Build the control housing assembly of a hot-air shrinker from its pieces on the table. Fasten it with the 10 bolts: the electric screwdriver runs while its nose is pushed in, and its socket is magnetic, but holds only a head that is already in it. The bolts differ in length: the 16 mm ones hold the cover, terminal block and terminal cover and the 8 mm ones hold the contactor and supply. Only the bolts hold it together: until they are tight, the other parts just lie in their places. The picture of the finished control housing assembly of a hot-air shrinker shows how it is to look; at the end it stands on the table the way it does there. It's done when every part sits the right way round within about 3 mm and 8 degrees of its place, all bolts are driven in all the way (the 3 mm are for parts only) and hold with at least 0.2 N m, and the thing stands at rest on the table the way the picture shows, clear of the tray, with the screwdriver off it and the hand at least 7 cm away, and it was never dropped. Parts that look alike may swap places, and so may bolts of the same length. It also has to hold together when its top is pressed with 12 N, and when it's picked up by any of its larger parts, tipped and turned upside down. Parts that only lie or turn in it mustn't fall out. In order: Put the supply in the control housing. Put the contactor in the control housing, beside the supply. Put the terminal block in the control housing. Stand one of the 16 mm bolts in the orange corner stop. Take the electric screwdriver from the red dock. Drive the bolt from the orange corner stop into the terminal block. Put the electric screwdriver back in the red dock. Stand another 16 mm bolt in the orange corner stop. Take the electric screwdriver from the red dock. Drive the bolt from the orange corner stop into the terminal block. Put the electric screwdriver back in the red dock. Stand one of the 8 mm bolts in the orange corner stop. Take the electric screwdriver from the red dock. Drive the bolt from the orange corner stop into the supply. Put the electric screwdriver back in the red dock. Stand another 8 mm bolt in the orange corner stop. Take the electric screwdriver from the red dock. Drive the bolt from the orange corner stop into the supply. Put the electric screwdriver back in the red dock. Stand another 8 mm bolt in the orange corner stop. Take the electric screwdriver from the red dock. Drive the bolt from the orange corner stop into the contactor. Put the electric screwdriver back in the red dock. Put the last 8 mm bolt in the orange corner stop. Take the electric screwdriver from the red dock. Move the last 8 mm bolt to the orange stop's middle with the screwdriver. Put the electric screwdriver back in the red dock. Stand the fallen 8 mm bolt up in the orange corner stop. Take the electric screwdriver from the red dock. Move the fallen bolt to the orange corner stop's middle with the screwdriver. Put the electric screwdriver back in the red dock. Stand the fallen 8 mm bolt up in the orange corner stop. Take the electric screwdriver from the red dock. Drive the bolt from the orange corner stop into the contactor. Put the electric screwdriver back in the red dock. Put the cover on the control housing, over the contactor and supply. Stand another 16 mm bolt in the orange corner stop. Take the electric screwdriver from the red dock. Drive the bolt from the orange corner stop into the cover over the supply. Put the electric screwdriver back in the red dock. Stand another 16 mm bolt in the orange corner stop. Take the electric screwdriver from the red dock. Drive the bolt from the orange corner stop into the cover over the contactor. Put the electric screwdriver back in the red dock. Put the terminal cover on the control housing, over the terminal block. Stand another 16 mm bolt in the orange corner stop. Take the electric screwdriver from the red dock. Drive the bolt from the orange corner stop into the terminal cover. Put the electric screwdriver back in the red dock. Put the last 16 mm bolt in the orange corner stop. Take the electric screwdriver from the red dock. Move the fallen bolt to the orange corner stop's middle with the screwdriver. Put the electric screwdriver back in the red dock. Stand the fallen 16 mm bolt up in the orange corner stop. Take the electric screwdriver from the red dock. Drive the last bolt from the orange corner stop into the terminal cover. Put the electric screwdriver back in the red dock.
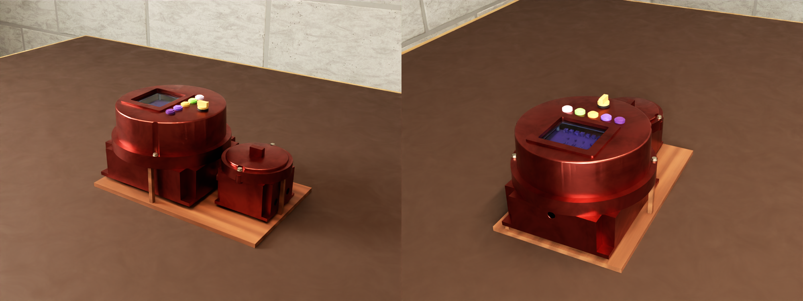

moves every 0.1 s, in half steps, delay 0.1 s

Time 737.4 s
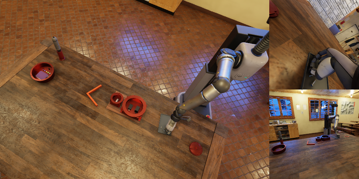C558 R590791343499600497443497418000t515533590i517544591m506538553r492536547e639685376

R502466499
R503450501
R501432502i500498498m500500501r500500501
R501410502t500502499
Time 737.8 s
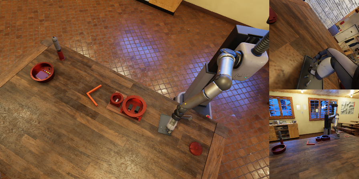C558 R590784343499600497443496418000t515533590i516544592m506537554r492535548e639680377

R498396501m500500501
R499396503
R501406502r500499501e497422544
R503426501m500500501
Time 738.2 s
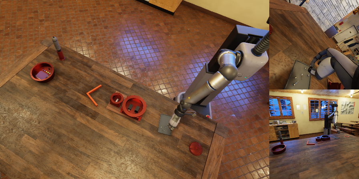C558 R589767343498600496443496418000t515533590i516544591m506537555r492536549e639665383

R503448501
R501470502
hold
hold
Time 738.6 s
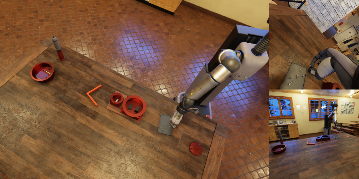C558 R589758343499600497443496418000t515533590i516544591m506537556r492535550e639656388

hold
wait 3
B499499500
B498495500
B496488500
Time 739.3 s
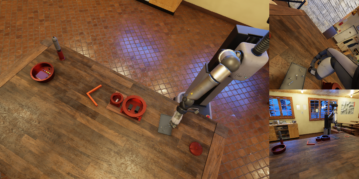C558 R589758343499600497443497418000t515533590i516544591m506537556r492535550e638656389

B494481500
B491476501
R499500503 B489470501
B487464501
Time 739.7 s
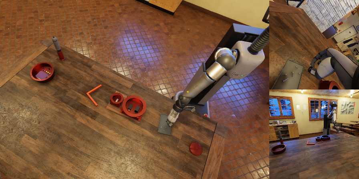C558 R582758347499600497443497418000t515533590i516544591m506537556r492535550e632656393

B485459501
B484455501
B482450501
B480446501
